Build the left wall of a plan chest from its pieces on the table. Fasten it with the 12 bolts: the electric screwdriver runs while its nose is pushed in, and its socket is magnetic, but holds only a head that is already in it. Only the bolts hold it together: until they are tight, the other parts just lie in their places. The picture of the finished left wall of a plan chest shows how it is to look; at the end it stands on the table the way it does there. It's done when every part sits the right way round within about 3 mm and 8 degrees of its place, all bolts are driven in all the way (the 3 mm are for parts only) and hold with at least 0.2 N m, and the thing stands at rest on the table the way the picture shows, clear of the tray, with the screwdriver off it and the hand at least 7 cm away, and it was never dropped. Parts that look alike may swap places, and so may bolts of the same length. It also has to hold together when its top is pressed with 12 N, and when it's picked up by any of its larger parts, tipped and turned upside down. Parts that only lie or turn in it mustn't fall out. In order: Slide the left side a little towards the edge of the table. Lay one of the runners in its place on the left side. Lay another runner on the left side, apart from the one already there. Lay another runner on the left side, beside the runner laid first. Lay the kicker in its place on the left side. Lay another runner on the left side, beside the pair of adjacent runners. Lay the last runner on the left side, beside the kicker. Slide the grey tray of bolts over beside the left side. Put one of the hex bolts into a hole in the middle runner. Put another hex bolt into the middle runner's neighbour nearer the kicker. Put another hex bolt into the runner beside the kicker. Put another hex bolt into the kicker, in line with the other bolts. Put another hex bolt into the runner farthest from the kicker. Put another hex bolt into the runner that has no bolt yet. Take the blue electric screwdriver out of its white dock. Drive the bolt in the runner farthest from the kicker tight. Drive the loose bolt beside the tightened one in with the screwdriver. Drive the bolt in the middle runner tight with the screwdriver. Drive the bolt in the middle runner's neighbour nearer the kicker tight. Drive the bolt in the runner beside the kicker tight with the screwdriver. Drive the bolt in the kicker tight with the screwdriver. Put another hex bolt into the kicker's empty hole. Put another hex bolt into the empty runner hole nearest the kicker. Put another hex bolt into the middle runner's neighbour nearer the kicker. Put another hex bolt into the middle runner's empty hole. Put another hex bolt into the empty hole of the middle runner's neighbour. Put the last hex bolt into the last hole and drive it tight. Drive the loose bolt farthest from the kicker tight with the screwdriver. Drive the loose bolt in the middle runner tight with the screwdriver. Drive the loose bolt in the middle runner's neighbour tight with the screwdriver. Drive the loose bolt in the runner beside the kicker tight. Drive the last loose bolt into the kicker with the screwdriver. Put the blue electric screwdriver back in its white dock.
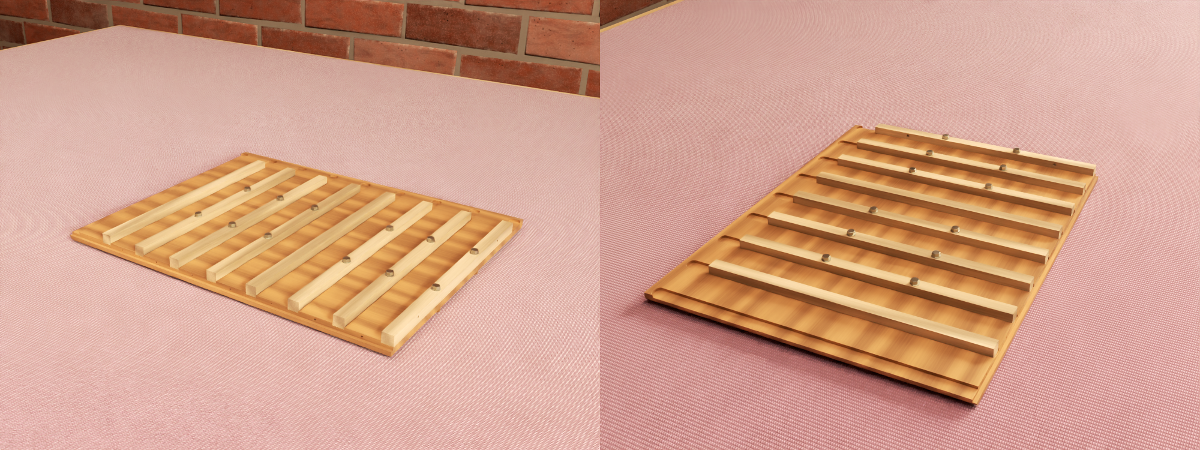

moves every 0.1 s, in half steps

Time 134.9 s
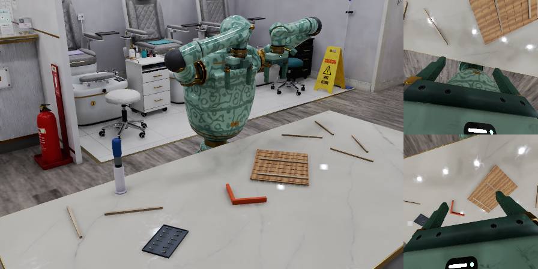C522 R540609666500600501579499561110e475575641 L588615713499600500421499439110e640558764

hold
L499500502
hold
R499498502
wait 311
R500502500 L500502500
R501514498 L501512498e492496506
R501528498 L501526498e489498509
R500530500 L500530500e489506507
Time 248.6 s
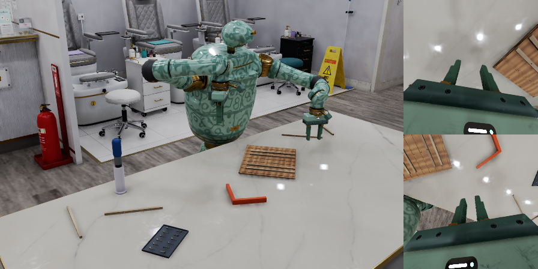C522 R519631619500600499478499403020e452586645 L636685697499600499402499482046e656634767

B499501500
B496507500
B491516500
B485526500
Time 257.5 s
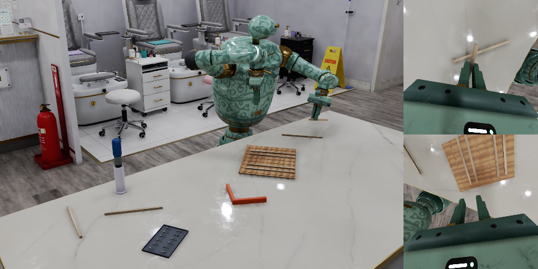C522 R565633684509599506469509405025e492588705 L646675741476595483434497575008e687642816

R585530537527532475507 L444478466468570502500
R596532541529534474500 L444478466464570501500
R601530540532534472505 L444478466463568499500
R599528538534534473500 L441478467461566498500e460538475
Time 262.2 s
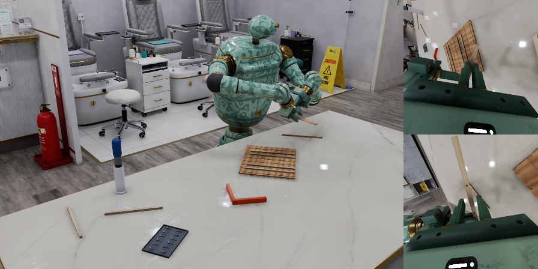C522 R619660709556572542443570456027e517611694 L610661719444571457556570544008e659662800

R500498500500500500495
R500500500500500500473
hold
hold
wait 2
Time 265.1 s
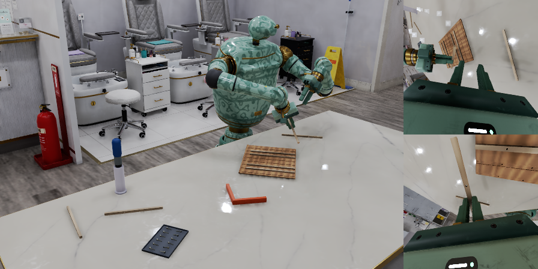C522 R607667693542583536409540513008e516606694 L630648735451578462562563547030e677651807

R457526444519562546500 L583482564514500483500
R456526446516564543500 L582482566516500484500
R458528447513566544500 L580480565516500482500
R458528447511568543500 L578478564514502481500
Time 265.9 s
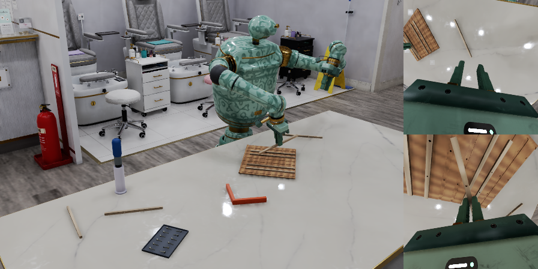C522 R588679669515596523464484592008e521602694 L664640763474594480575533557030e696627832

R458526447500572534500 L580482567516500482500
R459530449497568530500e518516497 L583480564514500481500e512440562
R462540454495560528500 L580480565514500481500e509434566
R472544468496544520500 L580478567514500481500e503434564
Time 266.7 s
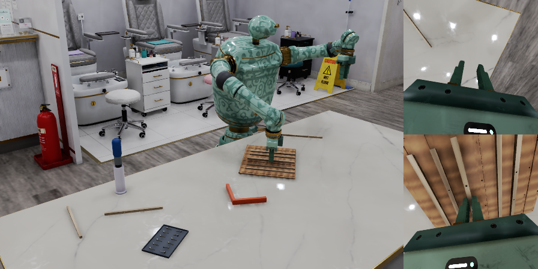C522 R579692658502599516522484596008e528609694 L697632790497600499579503561030e698604857

R500500500 L530494526505500491500e495484517
L516496516504500495500
L506496506
hold
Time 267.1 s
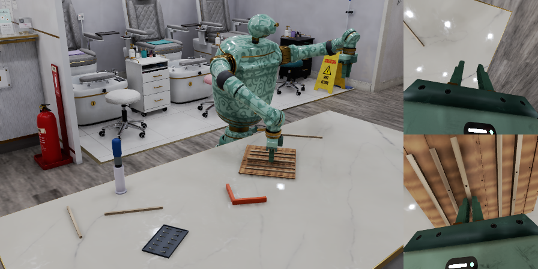C522 R579693658502599516522484596008e529609694 L700632792500600501579500561030e697602860

hold
R499498502
hold
hold
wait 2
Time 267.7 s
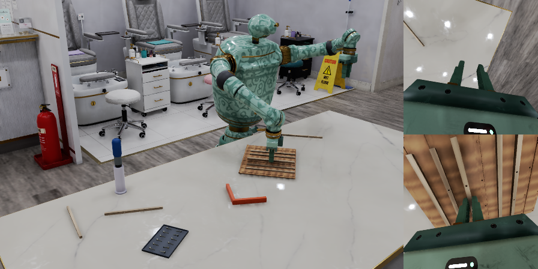C522 R579693658502599516521484596008e529609694 L700632792500600501579499561030e698602859

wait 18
R502502501
R504510499500502500500
R504512499
R501508498
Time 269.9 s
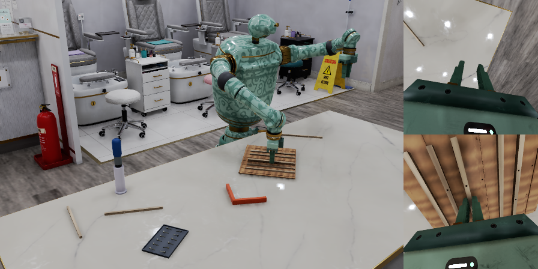C522 R580694658502599516522484596008e530611694 L700632792500600501579499561030e698602859

R499502497
R499502497
R499502497
R499500497498500499500
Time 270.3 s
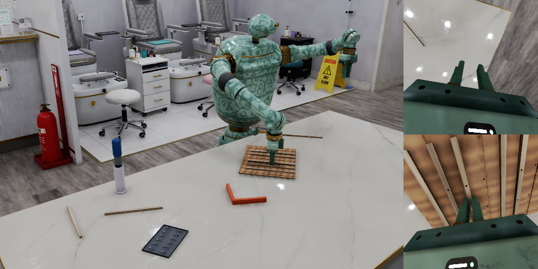C522 R580695657502599516522484596008e531611694 L700632792500600501579499561030e698602859

R499500497
R497500495
R497502497498500499500
R494502498496500501500
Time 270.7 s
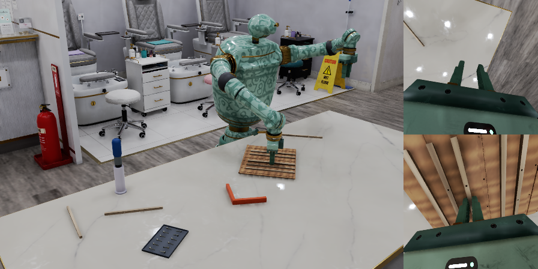C522 R580695657503599515522485596008e530611694 L700632792500600501579499561030e698602859

R496502499493500502500
R496502499493500502500
R500502500493500502500
R503500499493500502500
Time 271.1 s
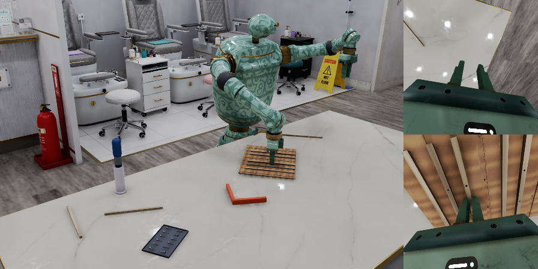C522 R580696657501599510523490597008e529610694 L700632792500600501579499561030e698602859

R502500501493500502500
R501502503491500501500
R499502504491500501500e487502500
R499504504494500500500
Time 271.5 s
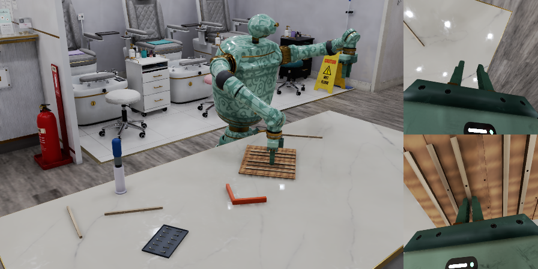C522 R580696657500600503523497597008e527609694 L700632792500600501579499561030e697602859

R499504502496500501500
hold
hold
hold
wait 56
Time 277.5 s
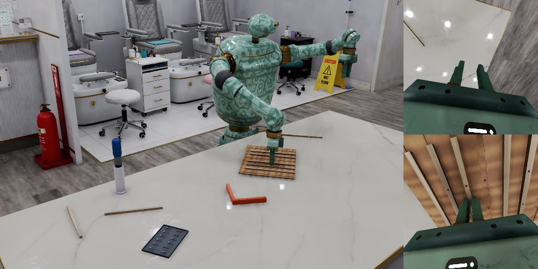C522 R580696657499600501523499597008e527609694 L700632792500600501579499561030e697602860

R499502502 L489506494500498500500
R499500502500500500514 L476518484500494500505
R499500504500500500512 L457530472500490500500
R497498501 L439542462500484500504
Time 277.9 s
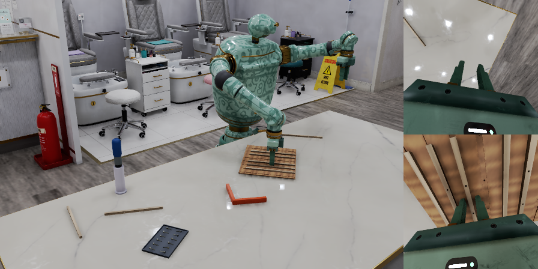C522 R580696657499600501523499597020e527609694 L695636789500600501576499564030e698603857

R498492499 L423548457500480500500
R500486500 L418550455498480499506
R500474500 L417550457498482499500
R499462502 L418548462499480502503
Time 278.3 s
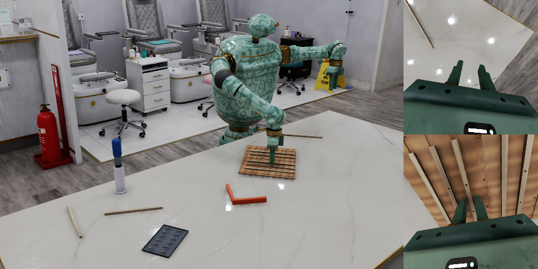C522 R580693657499600501523499597020e526607694 L678647779501600501566499575036e699606846

R496456505 L420546460499480502500
R491454510 L425548458500480500500
R482446517502496501500 L424550455498480499500
R473432525502490501500 L418550453497480501503
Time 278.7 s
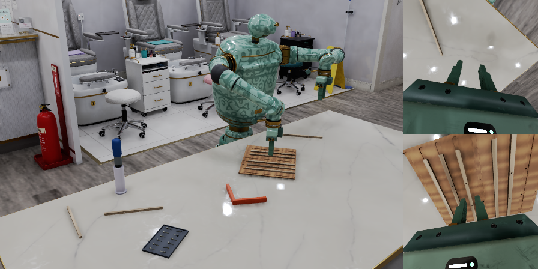C522 R578682659499600501521499598020e521601695 L661658770500600501554499584038e697609831

R469420532500486500500e442466511 L416550453497482501500
R469414538500482500500 L420550454498482499500
R469414538502480501500 L422548455498480499500
R467418538502478501500 L422546455500480500504
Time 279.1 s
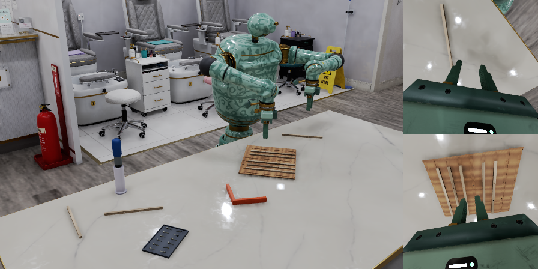C522 R571665667500600501509499600020e508593698 L643669760500600501541499591041e691614814

R468418536502478501500 L422546455499480502500e460530420
R470418535499478502500 L421548456497480501500
R472420535499478502500 L433546460498482499500
R471418539502478501500 L446538466498486499500
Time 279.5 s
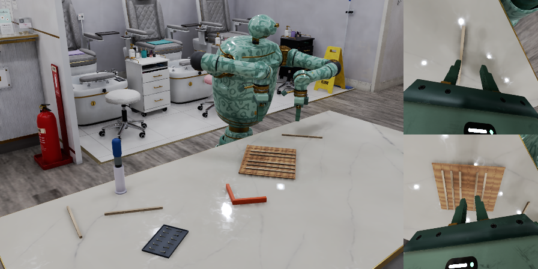C522 R565647674500600500492500600020e498587703 L627679750500600501527499596045e681620797

R469426538501480503500 L457530476498488499500
R471436531501484503500 L472520483498492499500
R479450521502488501500e480494510 L487512489
R485466514502492501500 L495504496499498502500
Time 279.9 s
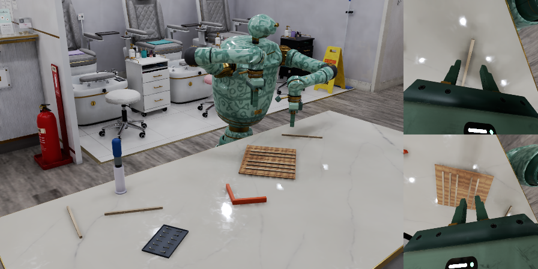C522 R559633680499600500480499598020e491584707 L620684746500600501522499598045e676622792

R491482508 L498500499
R497494503
hold
hold
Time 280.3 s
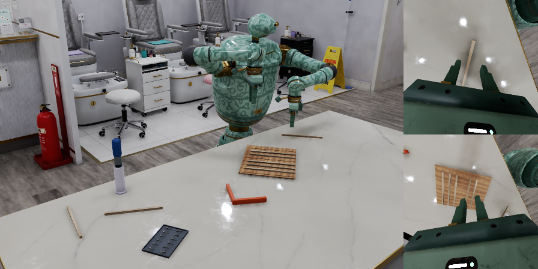C522 R558631681499600501479499598020e491584707 L620685746499600501521499598045e676623792

hold
hold
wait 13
L500504500500500500492
L499518497e498520499
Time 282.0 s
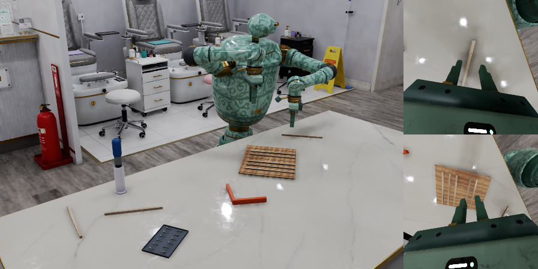C522 R558631681499600501479499598020e491584707 L620685746499600501521499598037e675623792

L499532497500500500488
L500544500
R499498502 L502548501
L502542501
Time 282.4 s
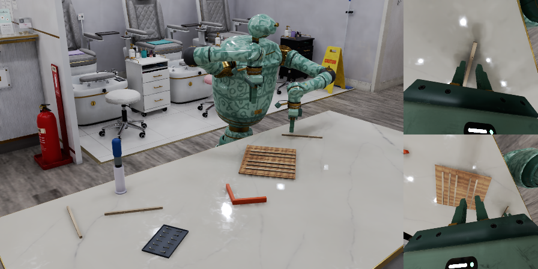C522 R558631681499600501479499598020e491584707 L620694745499600501521499598025e674630793

L501530498
L501518498
L501508503500500500503
L501504503
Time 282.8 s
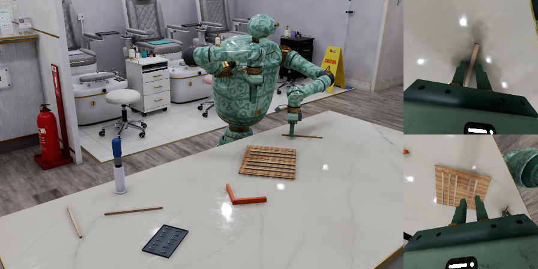C522 R558631681499600501479499598020e491584707 L620699745499600501521499598027e674633793

L499502502498500499495
hold
hold
L500498500500500500478
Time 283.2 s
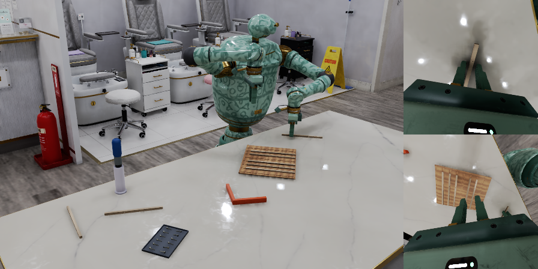C522 R558631681499600501479499598020e491584707 L620699745500600500521500598022e674634794

hold
hold
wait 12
L499494502
L497488501
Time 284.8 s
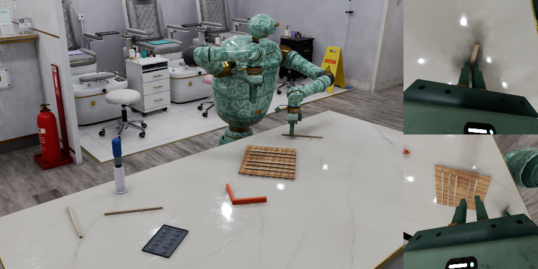C522 R558631681499600501479499598020e491584707 L620698745500600500521500598008e674633794

L499474497
R499500502500498500505 L500458492
R509504511503486497500 L500442485499488504500
R523510522506470489500 L496428478496472507500
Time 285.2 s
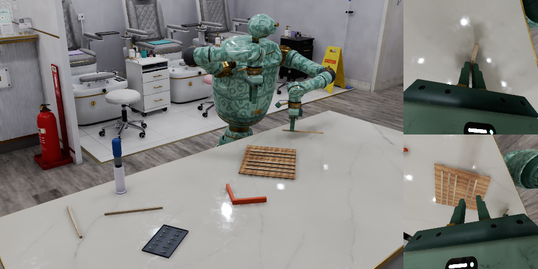C522 R559631682500600502474498597025e491585707 L620690743499600500518501598008e675627792

R536516532508452482500 L496432472494452513500
R542520540509438478504 L493450468492438518500
R547520544508434473500 L493466468492430525500
R550522547507432471503 L493474468494428527500
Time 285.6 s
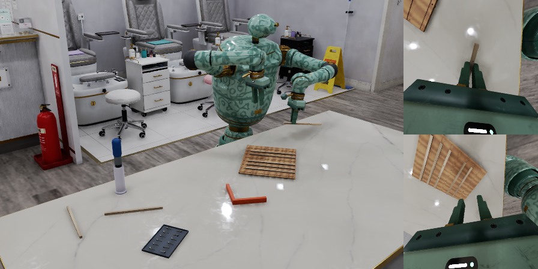C522 R568636690513599511437500577029e491589705 L619678737487599492474505596008e677621793

R550522547504432468500 L495476469497428529500e512508514
R548520547501434465503 L494478471501428530500
R549520545499436464500 L494478471502428532500
R549522545496436461504 L495478469504430535500
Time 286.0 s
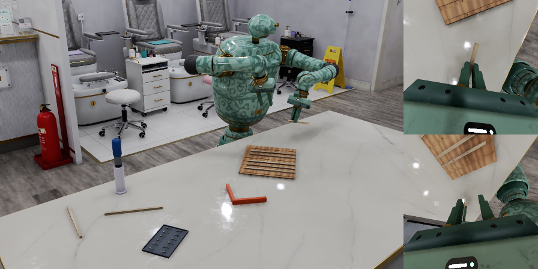C522 R578641700528593522409518538035e492593703 L617673730473594481427493568008e679622796

R549522543494438458500e504520493 L495478469506432535500
R548522542492440458503 L493476468509434537500
R549520545489442457500 L493474468513436540500
R551522550485444453503 L494476471514436542500
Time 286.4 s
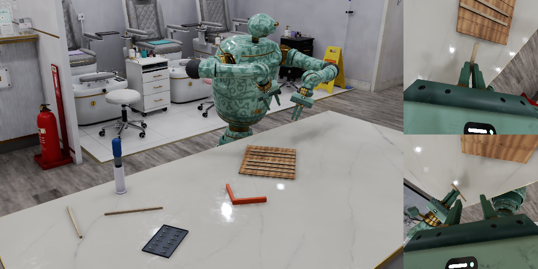C522 R589646709543584533412547493042e494598702 L616668722460587471409466523008e680623798

R549518545485448455500 L496476472516438543500
R540516538486454458500 L494474471517440545500
R527514527487466467500 L494476473520444544500
R517508518491480476500 L495480475518450541500
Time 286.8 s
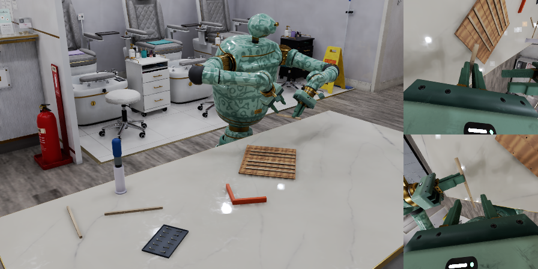C522 R598650717553574541437567461045e497604700 L615663716449576461425438477008e681625799

R509502511496490486500 L497482482515464532500
L497488489510476522500
L497494495505488512500
hold
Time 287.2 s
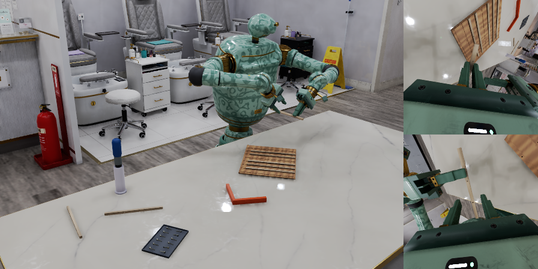C522 R599650718556571542443570457045e497605700 L615661713444570456444429458008e681626800

hold
hold
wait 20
R500500500500500500491
R505506506
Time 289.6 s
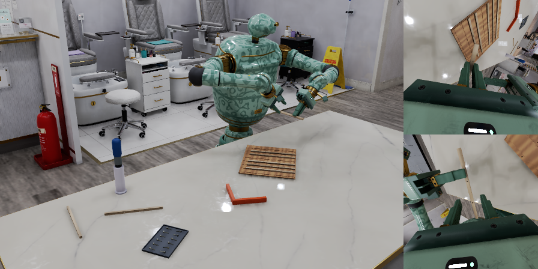C522 R599651718556571542443570457036e497605700 L615661713443570456444429458008e681626800

R511512512498500499481
R521522521
R527530527e531500489
R526530523
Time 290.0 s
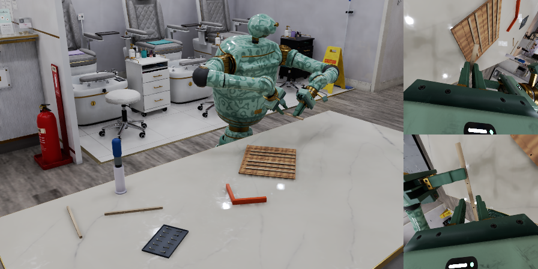C522 R604656723556572542443570456025e501606698 L615661713444570456444429458008e681626800

R522524515
R513516511
R506508506500500500503
R503504503
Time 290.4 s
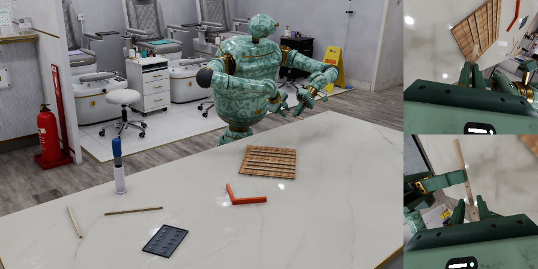C522 R607659724556572542443570456028e505607697 L615660713444570456444429458008e682626800

R501502503500500500495
hold
hold
R500498500500500500477
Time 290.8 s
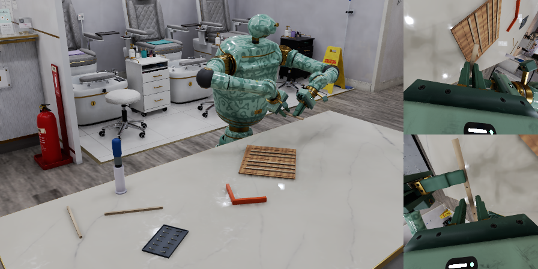C522 R607660724556572542443570456010e506607697 L615661713443570456444429458008e682626800

hold
hold
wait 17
L497500501502500501522
hold
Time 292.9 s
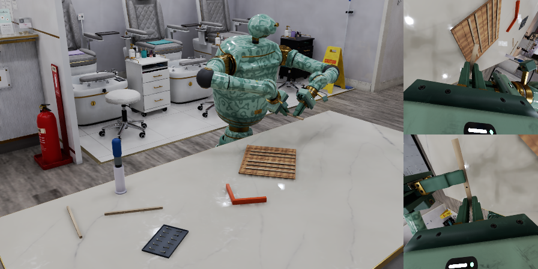C522 R607660724556572542443570457008e506607697 L615661713444570456444429457013e682626800

hold
hold
hold
L503494503
L508488507
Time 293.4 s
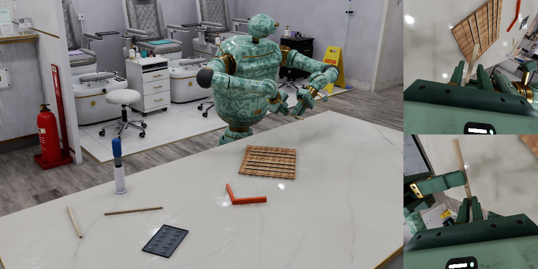C522 R607660724556572542443570456008e506607697 L615660713444570457445429457030e682626800

L513482512
L520474517
R504504501491496495500 L528464524
R511512499478490489500 L535454530
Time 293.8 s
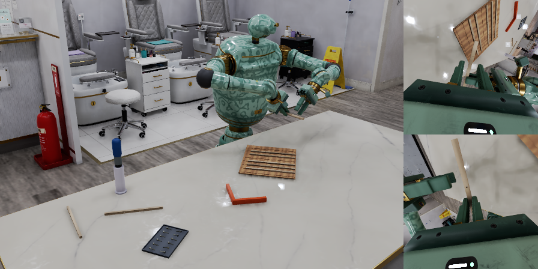C522 R608660724556572541445570454008e506607697 L619655716444570456445429457030e685623804

R521520494461484484500 L538460531501500498500
R526526489448478477500 L538476533504500495500
R526524489446476477500 L544484541507502490500
R526522491450478480500 L556482555513500485500
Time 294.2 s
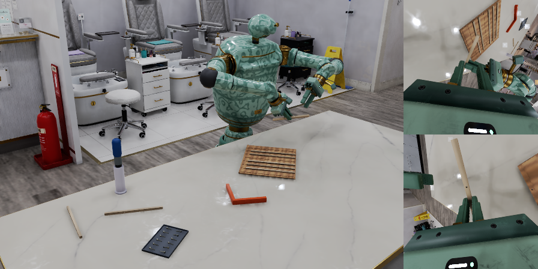C522 R613665722562574525464555425008e510606696 L628649724447573458442432456030e690618811

R523516495461482485500 L567480567514500483500
R516510497473488492500 L573482573514502481500
R507506498485494495500e513494498 L573484573516500482500
L572482571516500482500
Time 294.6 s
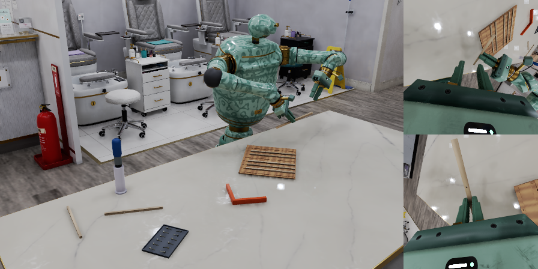C522 R617668721566574515476540411008e514605695 L644645739457584466434445449030e696610824

L576484570516502482500
L581486569514500481500
L578488571514500481500
L576486572516502482500
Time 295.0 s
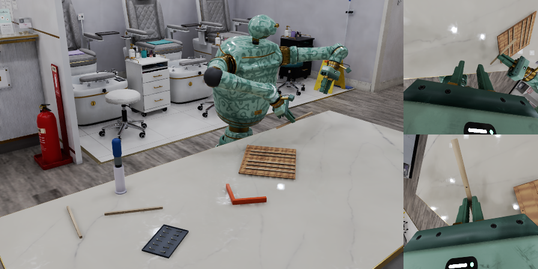C522 R616668721566574515476539411008e514605695 L661642754469591474427460444030e698604836

L575484574516500482500
L575482574516500482500
L575482574516500482500
L578484573516500482500
